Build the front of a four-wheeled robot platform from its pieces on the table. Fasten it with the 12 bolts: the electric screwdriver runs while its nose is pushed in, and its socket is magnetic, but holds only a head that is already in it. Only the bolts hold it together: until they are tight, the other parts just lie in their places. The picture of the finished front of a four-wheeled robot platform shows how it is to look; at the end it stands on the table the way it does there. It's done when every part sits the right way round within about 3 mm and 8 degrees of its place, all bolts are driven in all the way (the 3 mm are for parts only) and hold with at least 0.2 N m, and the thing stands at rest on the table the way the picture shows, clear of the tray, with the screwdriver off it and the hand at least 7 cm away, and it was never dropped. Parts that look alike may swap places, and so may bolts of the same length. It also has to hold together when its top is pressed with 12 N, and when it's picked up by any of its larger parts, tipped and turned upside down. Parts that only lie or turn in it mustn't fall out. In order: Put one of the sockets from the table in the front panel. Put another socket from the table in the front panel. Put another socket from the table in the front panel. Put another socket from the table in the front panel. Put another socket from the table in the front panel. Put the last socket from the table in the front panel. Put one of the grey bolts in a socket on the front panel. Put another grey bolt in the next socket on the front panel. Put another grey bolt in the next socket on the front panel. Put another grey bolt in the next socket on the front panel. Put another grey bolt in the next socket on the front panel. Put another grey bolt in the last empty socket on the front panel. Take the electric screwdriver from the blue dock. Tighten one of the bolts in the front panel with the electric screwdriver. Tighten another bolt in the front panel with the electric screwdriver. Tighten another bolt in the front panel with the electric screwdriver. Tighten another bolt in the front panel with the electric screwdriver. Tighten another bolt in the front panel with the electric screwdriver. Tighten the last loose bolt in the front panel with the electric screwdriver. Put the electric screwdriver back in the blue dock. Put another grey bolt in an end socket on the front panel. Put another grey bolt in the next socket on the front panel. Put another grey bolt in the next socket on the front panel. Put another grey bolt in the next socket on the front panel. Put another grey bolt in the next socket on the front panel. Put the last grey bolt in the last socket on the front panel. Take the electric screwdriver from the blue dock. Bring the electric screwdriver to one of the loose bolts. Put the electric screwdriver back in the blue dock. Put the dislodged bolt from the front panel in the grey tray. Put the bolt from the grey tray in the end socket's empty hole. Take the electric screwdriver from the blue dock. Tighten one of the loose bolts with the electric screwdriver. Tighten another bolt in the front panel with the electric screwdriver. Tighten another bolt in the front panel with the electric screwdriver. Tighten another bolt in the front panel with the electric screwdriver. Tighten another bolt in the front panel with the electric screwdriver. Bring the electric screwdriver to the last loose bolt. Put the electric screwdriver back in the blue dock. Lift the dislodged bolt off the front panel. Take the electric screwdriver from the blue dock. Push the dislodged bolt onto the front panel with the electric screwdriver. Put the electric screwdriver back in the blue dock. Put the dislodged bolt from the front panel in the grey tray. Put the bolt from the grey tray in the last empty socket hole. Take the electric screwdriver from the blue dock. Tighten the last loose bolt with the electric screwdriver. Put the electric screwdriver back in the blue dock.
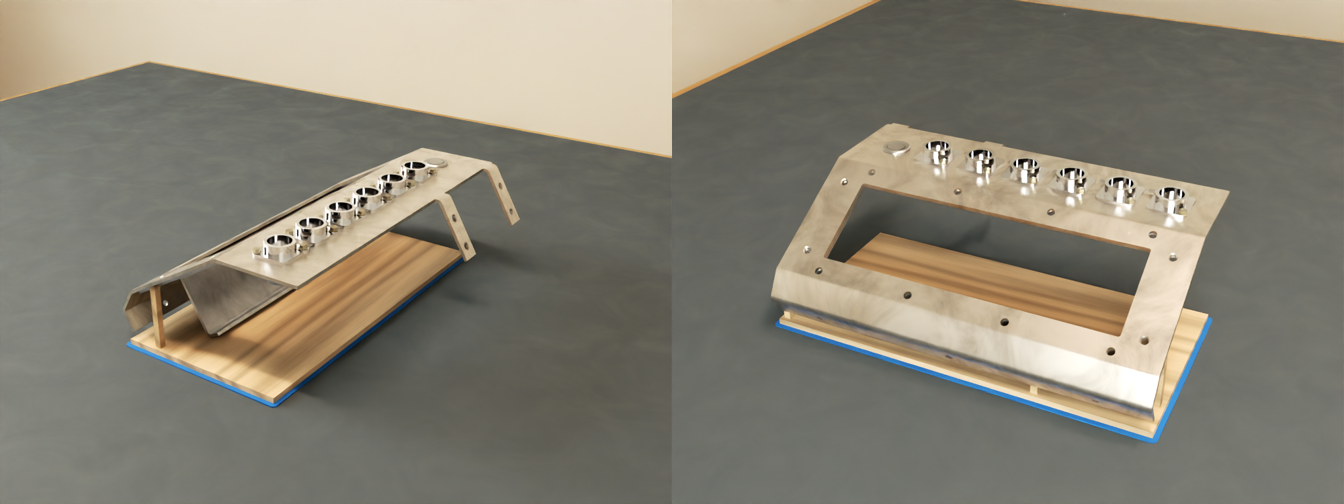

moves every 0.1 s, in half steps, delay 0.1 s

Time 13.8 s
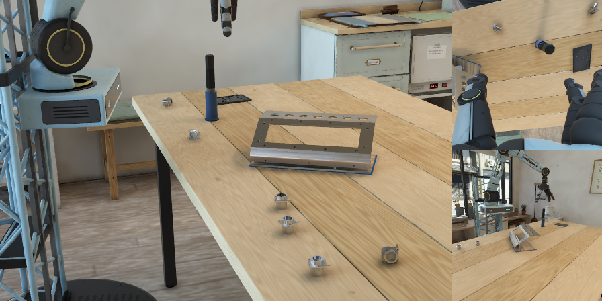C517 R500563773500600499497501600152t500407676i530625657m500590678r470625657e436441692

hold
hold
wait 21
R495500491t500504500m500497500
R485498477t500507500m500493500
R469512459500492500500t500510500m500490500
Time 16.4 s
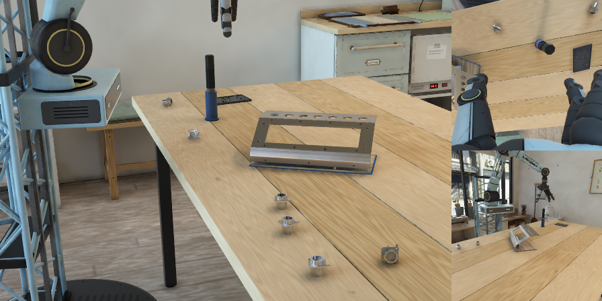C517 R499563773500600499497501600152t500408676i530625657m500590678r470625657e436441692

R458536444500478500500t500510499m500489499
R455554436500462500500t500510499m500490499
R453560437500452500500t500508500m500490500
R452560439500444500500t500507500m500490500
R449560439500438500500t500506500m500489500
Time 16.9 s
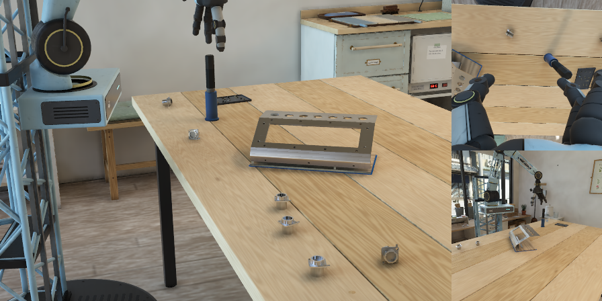C517 R489573759500600500472500596127t500423676i530625657m500573678r470625657e428437685

R452564442500436500500t500507500m500488500
R458572447499434502500t500507500m500488500
R468582457499436502500t500508499m500488500
R476590467500440500500t500508500m500488500
R482594477500448500500t500509499m500488497
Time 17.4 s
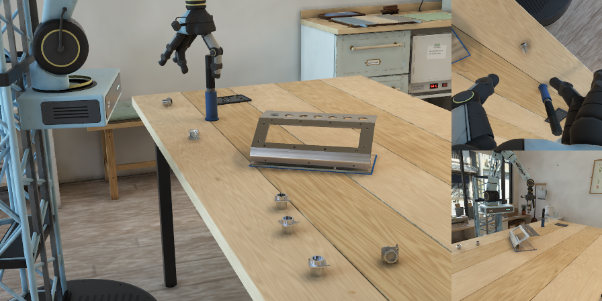C517 R478592744500600500422500562101t500432676i530625657m500556678r470625657e430437683

R489596488500456500500t500509500m500488492
R494594498500470500500t500510500m500489487
R496590499501486498500t500510500m500490485
R497572500t500510500m500496492
R498548499t500510496m500496495
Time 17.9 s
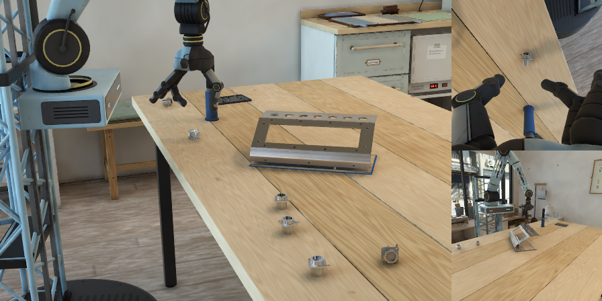C517 R475618741499600500405499532069t500444676i530625657m500537665r470625657e450447691

R501524498498500499500t500510491m500497498
Rt500511486
Rt500511485m500498499
Rt500508492m500498499
R500500500t500503503i500496503m500493498r500496503
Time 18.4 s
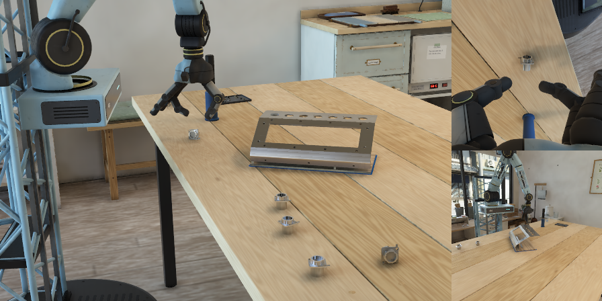C517 R475625741500600499405500531048t500461663i530625657m500532660r470625657e455451697

Rt500504504i500493506m500485495r500493506
Rt500510500i500493506m500480492r500493506
Rt500511494i500492506m500486494r500492506
Rt500499495i500505496m500512504r500505496
Ri500507494r500507494
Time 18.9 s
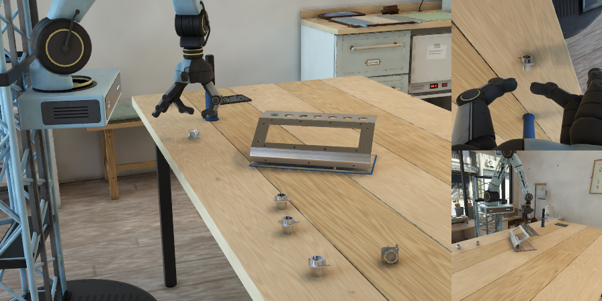C517 R475625741500600499405500531019t500472661i530617663m500514653r470617663e455451697

Rt500493499m500516506
hold
hold
hold
hold
hold
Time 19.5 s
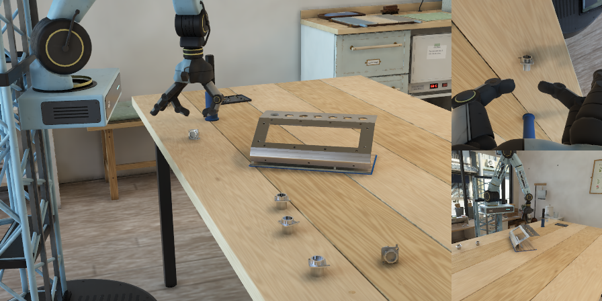C517 R475625741500600499405500531042t500466658i530624657m500531660r470624657e455451697

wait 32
R500504497502500501500t500502500m500498500
R496514489505498504500t500504500i500499501r500499501
R493528481508498506500i500494505m500497499r500494505
R494540476509496508500t500501500i500501500m500499500r500501500
R495548478509496508500
R497546485505498507500
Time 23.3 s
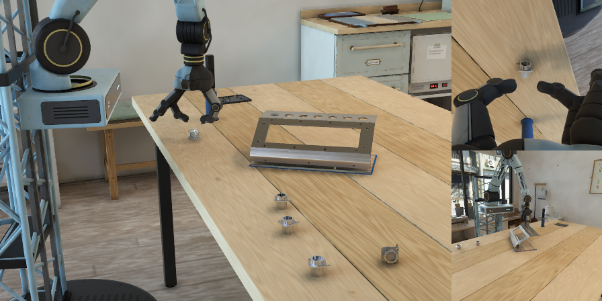C517 R474630738496600504405495530036t500469658i530621659m500529659r470621659e461454694

R499538494
R500524500
R500514500
hold
R498502499
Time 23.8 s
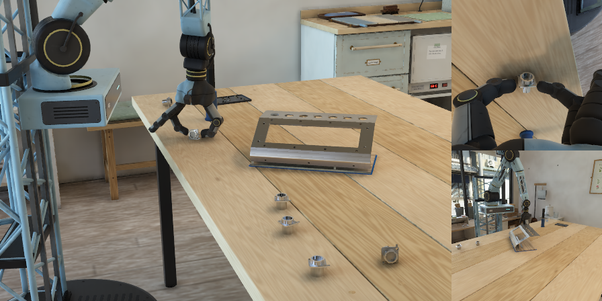C517 R473639736493600506405491529037t500468658i530625657m500529660r470625657e469460697

hold
R500500500
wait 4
R498500499
R498498499
R498498499
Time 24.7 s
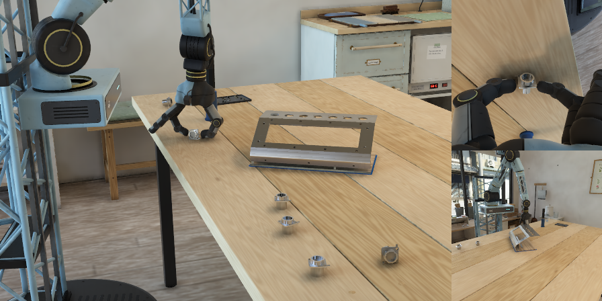C517 R473639736493600506405491529037t500468658i530625657m500529660r470625657e469460697

hold
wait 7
R500502500
hold
R497502500
R498502499
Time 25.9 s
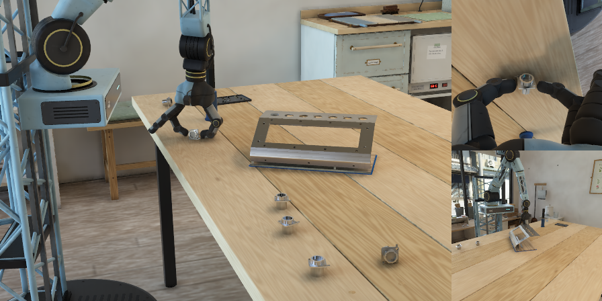C517 R473640736493600506405491529037t500468658i530625657m500529660r470625657e469460697

R500504500
hold
R500502500
R500500500
hold
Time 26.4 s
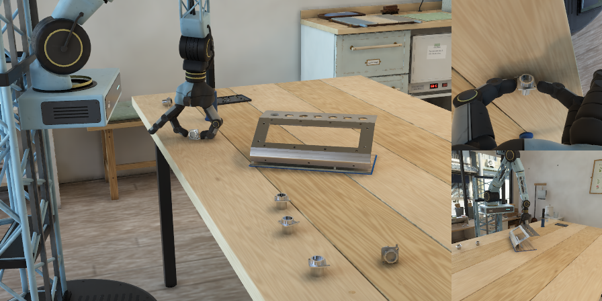C517 R473640736493600506405492529037t500468658i530625657m500529660r470625657e469461698

hold
hold
hold
hold
Rt500499501
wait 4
R500500500503500500500t500500501
Rt500504500m500496500
Rt500505500
Rt500505500m500495501
Rt500504500m500496501
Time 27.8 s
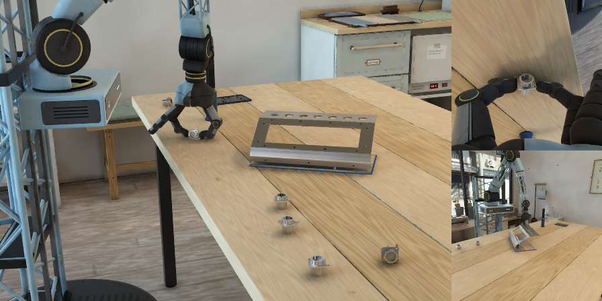C517 R473640736493600507405491528031t500471658i530625657m500526660r470625657e469460698

Rm500495500
Rt500503500m500495500
Rt500503500m500495500
Rt500504500m500495500
Rt500499500m500495500
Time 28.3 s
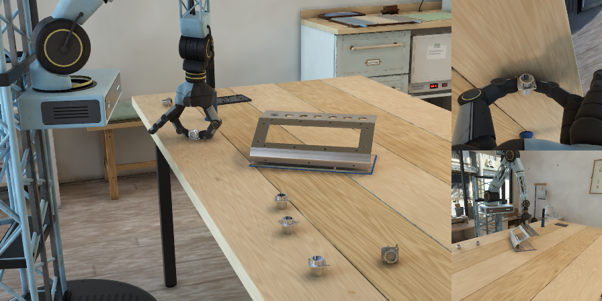C517 R473640736493600507405491528021t500475658i530625657m500519661r470625657e469460697

Rt500500499i500499501m500498499r500499501
Rt500501498i500494505m500497497r500494505
Rt500504498i500493506m500496497r500493506
Ri500493506m500496498r500493506
Rt500503499i500492506r500492506
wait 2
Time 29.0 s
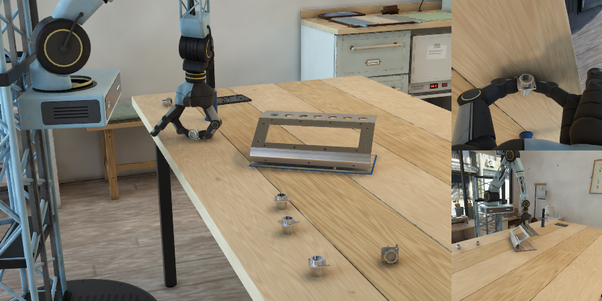C517 R473640736493600507405491528019t500476658i530617664m500518660r470617664e469461698

Ri500495503r500495503
Ri500495503r500495503
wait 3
R498496499
R498492499
R498488499
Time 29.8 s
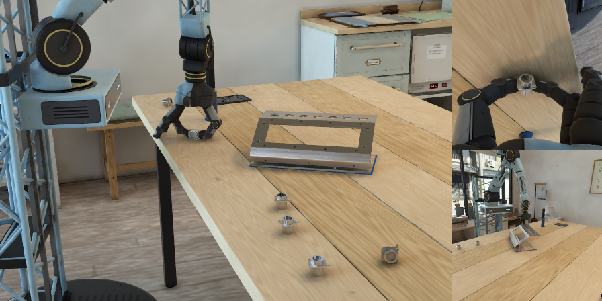C517 R473640736493600507405491528019t500476658i530608669m500519660r470608669e469460697

R500486500497504500500
R500486503492520504500
R499486504484538510500
R502490504477552515500
R505492504476560519500
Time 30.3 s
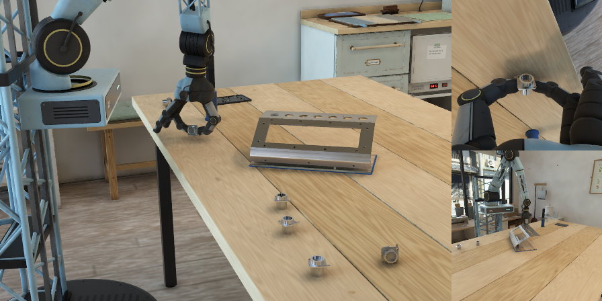C517 R472637736491600502410491543019t500476658i530608669m500519660r470608669e467459696

R505494504478564523500
R504494501481564526500
R504496501484564528500
R506496499488564529500
R505498497493564530500
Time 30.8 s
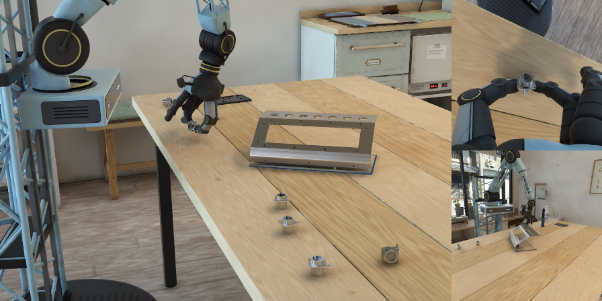C517 R473635737468595494452489587019t500476658i530608669m500518660r470608669e475465694

R503498497497564531500
R503498497501564533500e548536430
R503498497504564532500
R504498495508562530500e539536413
R504498495512562529500e532536402
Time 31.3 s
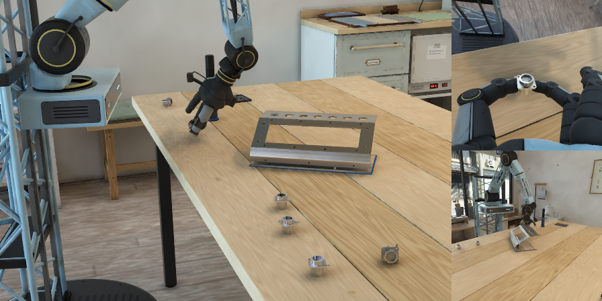C517 R472634737445582518513487598019t500476658i530608669m500518660r470608669e487473679

R501500496517560527500e527536405
R498500496519560524500e522534414
R498504496520558520500e520536417
R497506495521556518500e521544413
R497510495523554514500e520552410
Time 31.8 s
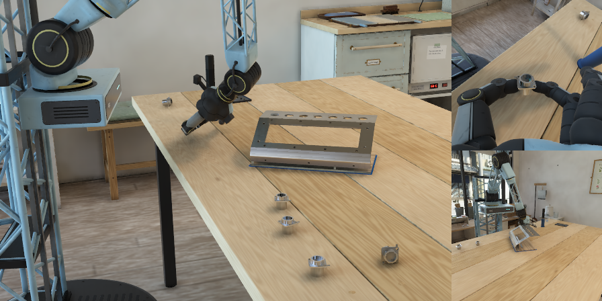C517 R473633738449563558566485574019t500476658i530608669m500518660r470608669e494482657

R497510495522552511500e520560410
R495512493519540508500e517558423
R497514495510520503500e514548446
R497512497
R497506500
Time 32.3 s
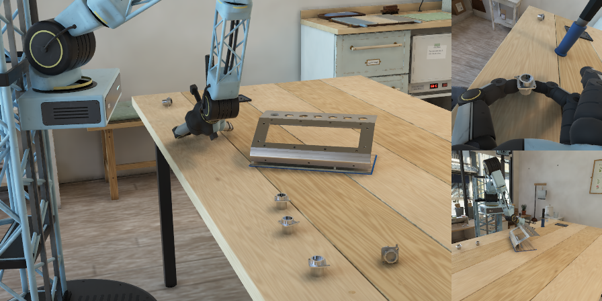C517 R473635738471547583590483541019t500476658i530608669m500518660r470608669e499495637

hold
hold
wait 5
Rt500502500i500501500r500501500
R500502500i500502499r500502499
Ri500502498m500497499r500502498
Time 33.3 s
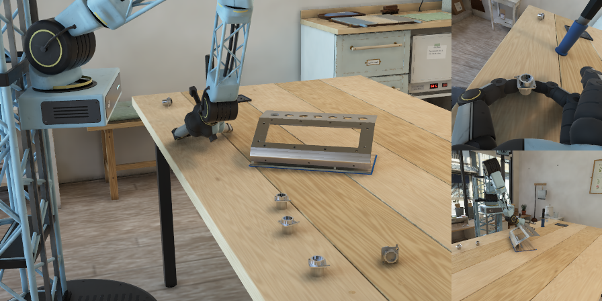C517 R473636738471547583590483541019t500476658i530609669m500518660r470609669e500496637

R500502500t500502499i500502498r500502498
R500502500i500503498r500503498
R500504500i500503498r500503498
R500504500i500503498r500503498
R500504500
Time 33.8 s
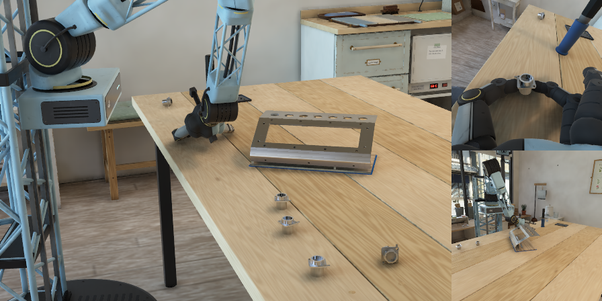C517 R473637738471547583590483541019t500476658i530612666m500518660r470612666e500497636

hold
R501502498i500501499r500501499
hold
R500502497r500501499
R500502500i500501500
R500502500r500501500
hold
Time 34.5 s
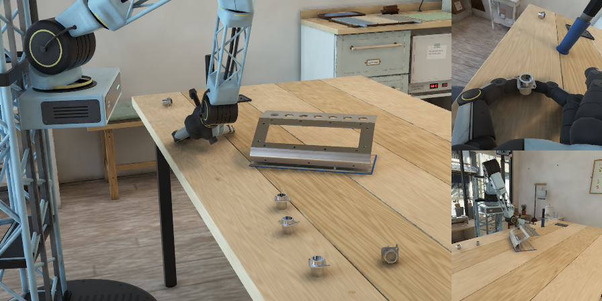C517 R473638738471547583590483541019t500476658i530615665m500518660r470614665e501498636

R500500500
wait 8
Rt500501500m500497499
Rm500499500
Rt500499500m500501500
hold
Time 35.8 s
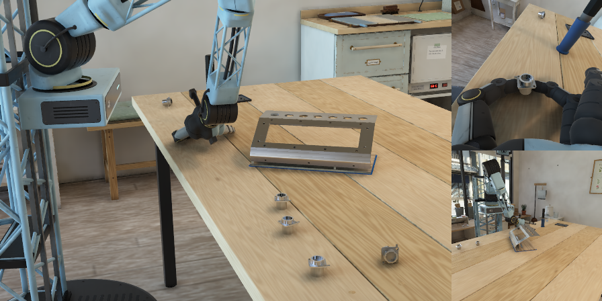C517 R473638738471547583590483541020t500476658i530615665m500519660r470615665e501498636

Rt500499500
Rt500498500m500501500
Rt500498500
Rt500497500m500501500
Rt500499500m500500499
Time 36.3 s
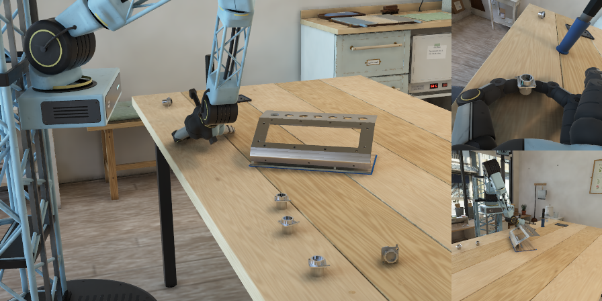C517 R473638738471547583590483541023t500474658i530615665m500521661r470615665e501498636

Rt500495500m500504499
Rt500495500
Rt500495500m500503500
Rm500500501
R500500500t500494500i500503497m500504500r500504497
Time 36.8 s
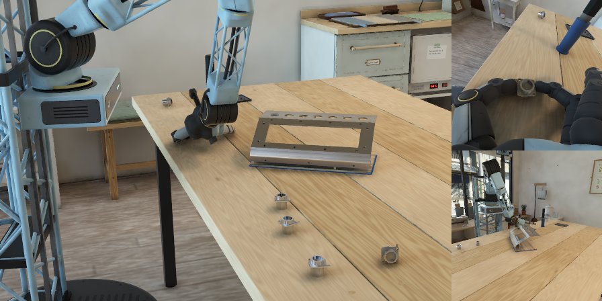C517 R473638738471547583590483541031t500470658i530615665m500524660r470615665e501498636

R500498500t500491501i500506495m500508500r500507495
R500498500t500489501i500508494m500509499r500508494
R500496500t500491501i500507495m500505500r500507494
R500488500
R499474502t500501500i500501499
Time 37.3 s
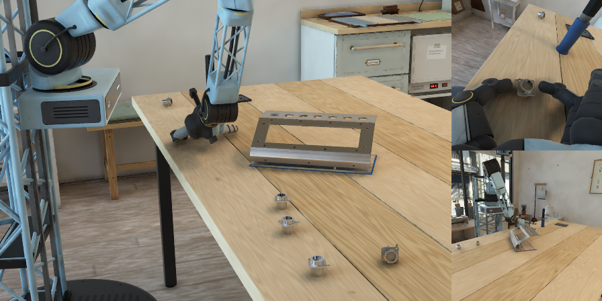C517 R473637738471547583590483541049t500460658i530623658m500532660r470623659e500498636

R499464502t500505500i500501499
R499458502t500506500r500503497
R499470502i500503497
hold
R502498501
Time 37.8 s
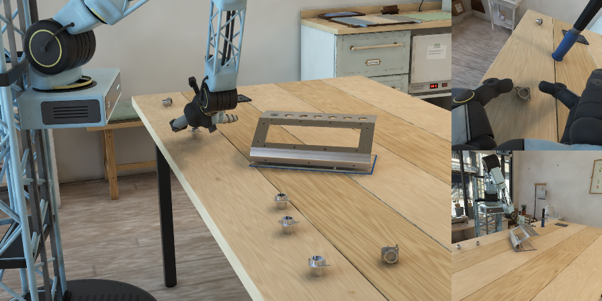C517 R472629738471548583590483541046t500463658i530623659m500533660r470623659e495488637

hold
hold
hold
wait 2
Rt500499500i500503498m500499500r500502498
R500494500494492498500
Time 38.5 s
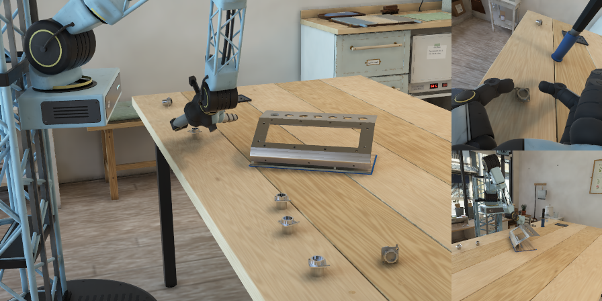C517 R473629738471547583590483541045t500464658i530622659m500532660r470622659e495488638

R503488500485478496500t500499500i500500499m500498499r500501499
R505486504479464490500t500501500i500496503m500498499r500499500e471434588
R505488507475456487500i500494505e468440582
R505490504472452484500i500496503r500499500e467446580
R503490505471450478500t500500499i500496504m500499500r500502498e467450577
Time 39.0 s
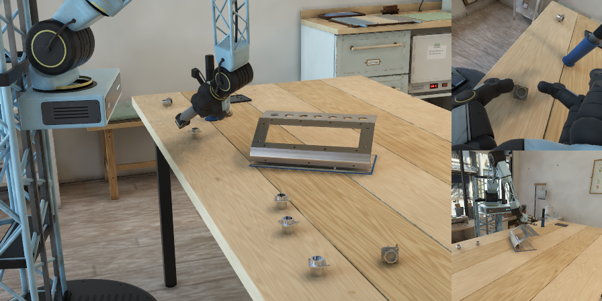C517 R473626738455562564574485566042t500464658i530619661m500530659r470617664e490477652

R502490507472448477500e467456574
R503490505473446473500i500497502e468462570
R503492505476444469500i500500499r500505496e466466563
R502490507479442466500i500502498e462466564
R501490506484442463500t500501500i500501500
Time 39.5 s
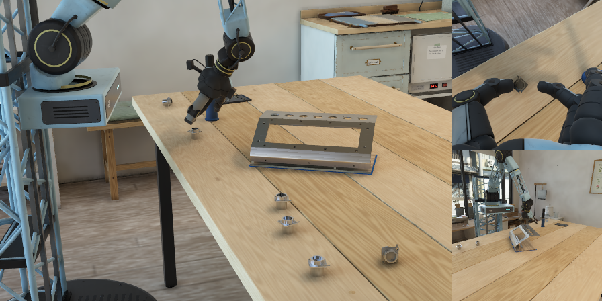C517 R474625738452584524530490595042t500464657i530616664m500530659r470615665e481466670

R500492503487440460500i500498501
R500494503492438457500i500497502
R503496503496436455500t500502500i500499500
R504498498500436456500i500510492m500502501r500505496
R506500499505442460500i500509493
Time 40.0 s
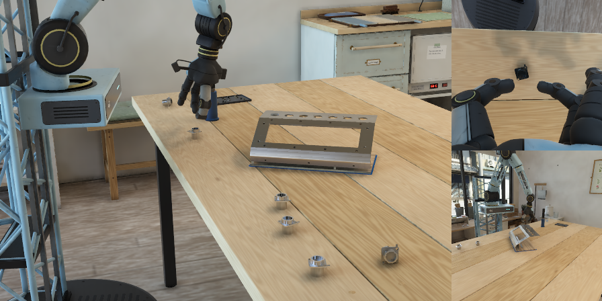C517 R476624738482598498472497596041t500466657i530616664m500530659r470617664e465455689

R506504499505460473500r500505496
R506506499504480485500r500505495
R506506499502492494500i500501499
Rr500504496
hold
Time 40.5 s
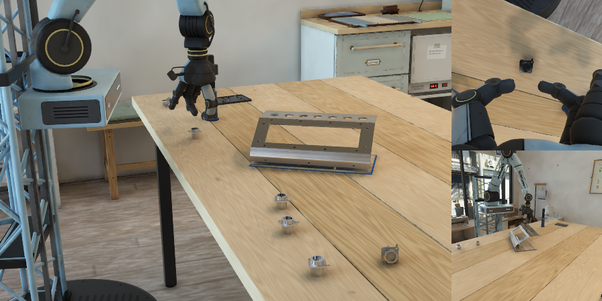C517 R478625738499600500448500586041t500466658i530624657m500531660r470620661e455451695

hold
hold
Rr500505496
hold
hold
Rr500501499
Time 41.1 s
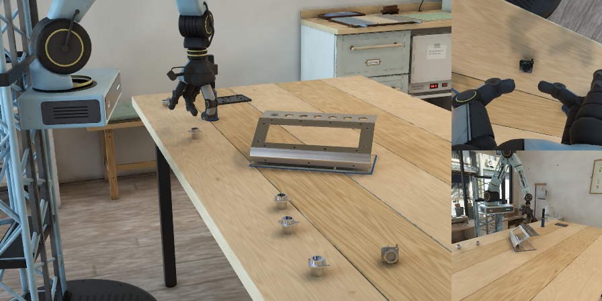C517 R478625738499600500448500586041t500466658i530624657m500531660r470625657e455450696

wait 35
R498500499
R494508495500502500500
R486518491500504500500
R483532489500504500500
R485540490500504500500
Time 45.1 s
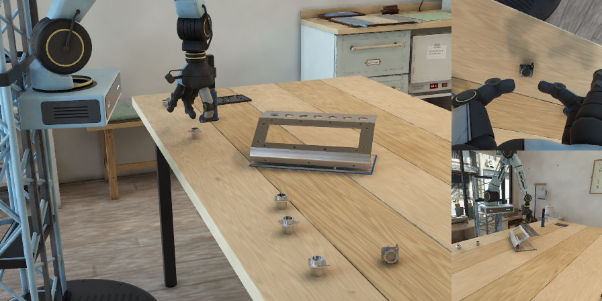C517 R476628737499600500450500587041t500466658i530625657m500531660r470625656e455451697

R489538491498504499500
R492530494
R495518496
R500510500
R500504500
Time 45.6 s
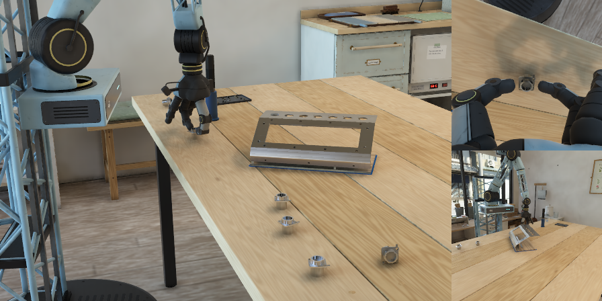C517 R474636735500600499452500588041t500466658i530625657m500531660r470625656e458455706

hold
hold
R500500500
hold
hold
hold
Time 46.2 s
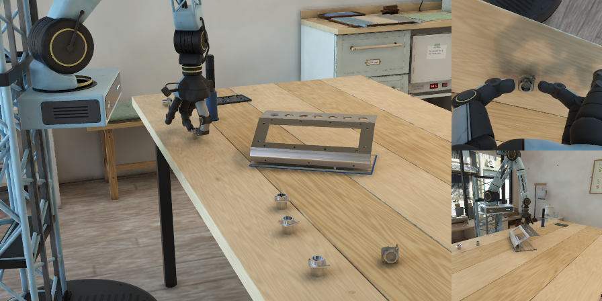C517 R474636735500600499452501588041t500466658i530625657m500531660r470625656e458456707

hold
Rt500504500m500497500
Rt500506500m500495500
Rm500495500
Rm500495500
Rt500503500m500495500
Rm500495500
Rt500503500m500495500
